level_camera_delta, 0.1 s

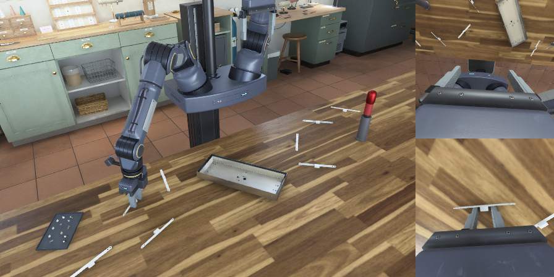R -291 728 781, -10 99 3, 28 0 96, 30. L 164 266 1118, 0 100 0, -88 0 -48, 110. Base. Camera 742, -3 53 85, 100 6 0

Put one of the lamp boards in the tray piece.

R500500500500500500498 L500500500
